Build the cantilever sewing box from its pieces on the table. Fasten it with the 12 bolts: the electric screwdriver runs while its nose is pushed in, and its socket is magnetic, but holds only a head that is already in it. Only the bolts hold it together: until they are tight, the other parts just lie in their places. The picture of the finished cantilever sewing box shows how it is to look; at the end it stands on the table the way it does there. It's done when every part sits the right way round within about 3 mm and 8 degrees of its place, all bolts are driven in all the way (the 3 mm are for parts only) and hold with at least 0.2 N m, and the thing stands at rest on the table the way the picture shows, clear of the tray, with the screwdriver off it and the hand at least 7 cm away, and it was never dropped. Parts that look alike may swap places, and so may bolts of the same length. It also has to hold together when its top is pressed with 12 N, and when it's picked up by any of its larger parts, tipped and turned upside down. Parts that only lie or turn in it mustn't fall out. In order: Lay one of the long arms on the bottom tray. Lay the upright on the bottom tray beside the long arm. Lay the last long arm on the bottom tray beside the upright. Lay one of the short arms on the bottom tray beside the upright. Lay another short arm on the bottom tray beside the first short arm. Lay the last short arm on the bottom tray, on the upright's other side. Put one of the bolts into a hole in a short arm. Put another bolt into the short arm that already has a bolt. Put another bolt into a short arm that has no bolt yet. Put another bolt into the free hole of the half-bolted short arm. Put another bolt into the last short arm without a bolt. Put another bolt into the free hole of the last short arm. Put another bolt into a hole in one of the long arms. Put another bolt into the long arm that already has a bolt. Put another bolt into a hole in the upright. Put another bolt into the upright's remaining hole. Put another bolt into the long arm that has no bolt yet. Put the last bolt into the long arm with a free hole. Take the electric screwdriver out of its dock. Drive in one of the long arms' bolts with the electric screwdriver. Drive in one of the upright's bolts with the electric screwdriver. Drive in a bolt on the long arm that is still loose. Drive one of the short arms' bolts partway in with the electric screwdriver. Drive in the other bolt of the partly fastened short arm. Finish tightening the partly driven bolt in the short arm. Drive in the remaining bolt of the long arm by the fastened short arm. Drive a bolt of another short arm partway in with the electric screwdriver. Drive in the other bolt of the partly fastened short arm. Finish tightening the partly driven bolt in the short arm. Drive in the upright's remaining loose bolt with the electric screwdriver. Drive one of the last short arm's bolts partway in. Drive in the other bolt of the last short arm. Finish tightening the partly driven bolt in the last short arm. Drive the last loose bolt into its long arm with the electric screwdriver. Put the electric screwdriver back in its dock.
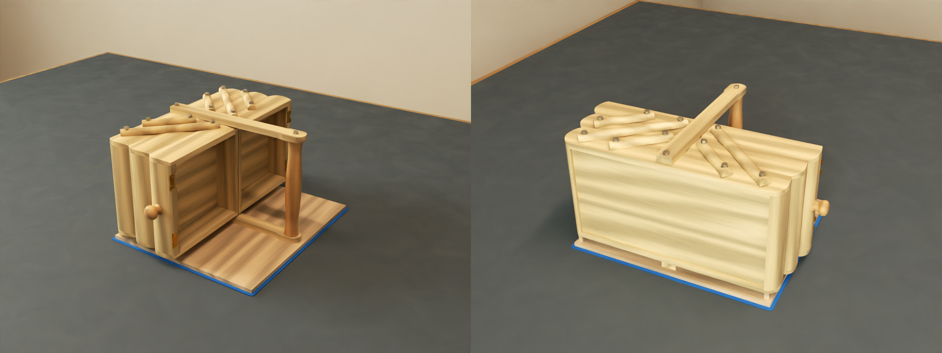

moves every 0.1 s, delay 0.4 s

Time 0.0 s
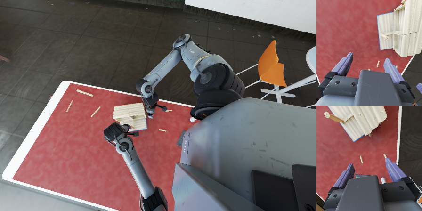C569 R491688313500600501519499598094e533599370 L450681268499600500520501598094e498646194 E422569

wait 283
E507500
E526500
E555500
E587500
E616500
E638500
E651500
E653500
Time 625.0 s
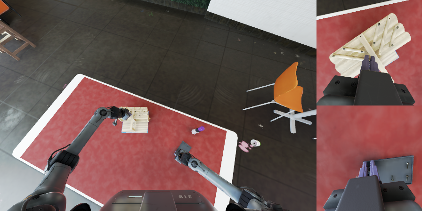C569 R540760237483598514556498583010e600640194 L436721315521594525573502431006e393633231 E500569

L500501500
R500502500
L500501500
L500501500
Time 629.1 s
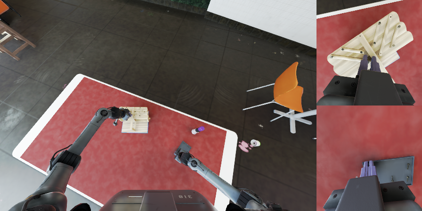C569 R540761237483598513556498583003e598641193 L437723315521595525573502431013e395634230 E500569

hold
hold
hold
hold
hold
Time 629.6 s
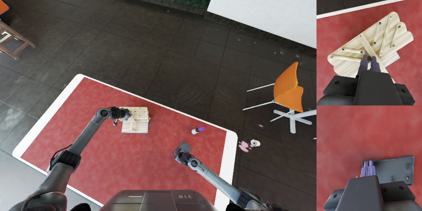C569 R540761237483598513556499583002e598641193 L436723315521594525573502431013e395634230 E500569

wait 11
R499499499 L500498500
R499492500500502501500 L500493500501501499500
R497483505501506505500 L503487500502502499500
R494472513502512511500 L510480499504505497500
R489465520502518516500 L518475497507509495500
R484462528502524520500 L522471495511513494500
R480461533501527522500 L527468495513515492500
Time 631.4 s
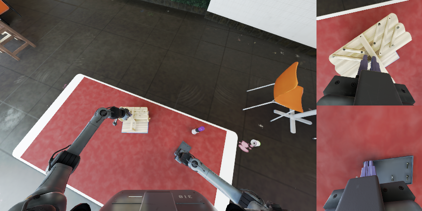C569 R539758237481597514558500581002e599640192 L436721315522594526572502431013e394634230 E500569

R480460535499528522500 L531468495514516492500
R482461536497528521500 L534469495514516491500
R483461535495527521500 L534469493514516491500
R483460535494526520500 L532468492515516491500
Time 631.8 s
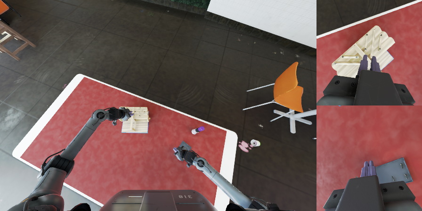C569 R533743247463590525578515560002e603637186 L445709314533588533561507421013e389632225 E500569

R482461535493525520500 L532468491515516491500
R482462535493524519500 L533469491514516492500
R484463535492524519500 L533469491514516492500
R485464534490524518500 L532469492514516491500
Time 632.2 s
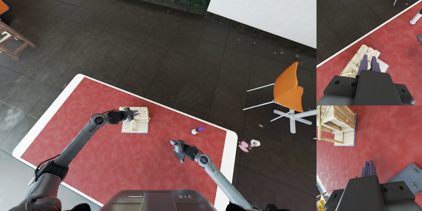C569 R524725262450578538586545523002e599637181 L460695312552575541542519411013e385631220 E500569

R484464536489523517500 L531470491514516491500
R484464537488522516500 L530470492513516492500
R483465536487521515500 L528473492512515493500
R482465535486522514500e467512518 L526477494511513493500
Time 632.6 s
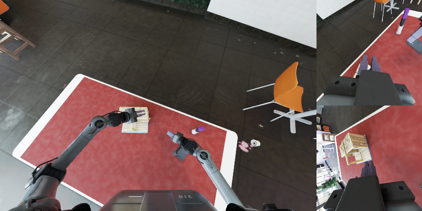C569 R516708278445568548571569485002e590640179 L474681308571558540523535409013e384630217 E500569

R483466534485522512500 L522485498508510494500
R484467533484522510500 L518494502505506496500
R486469531483521508500 L514501504503503499500
R489474524484517506500 L510504504501501500500
